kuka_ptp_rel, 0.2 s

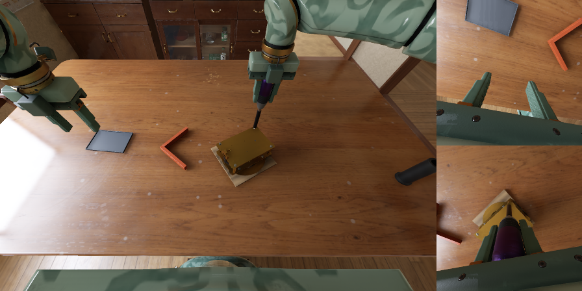R joints 112 26 -102 82 -110 101 -157, 566 -132 207, 0 1 -100, 0 -100 -1, 34. L joints 83 67 -60 115 138 -132 94, 443 337 222, 0 -1 -100, 0 -100 1, 60. Torso joints 269. Base. Head 0 55. Camera 167 0 533, 57 0 -82, 0 -100 0

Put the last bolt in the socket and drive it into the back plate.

R: PTP_REL {A1 -0.38, A2 -0.13, A3 -0.07, A4 -0.29, A5 -0.09, A6 -0.33, A7 0.00}
R: GRIP(0.0)
L: PTP_REL {A1 0.00, A2 -0.05, A3 -0.01, A4 -0.08, A5 -0.02, A6 -0.02, A7 -0.02}
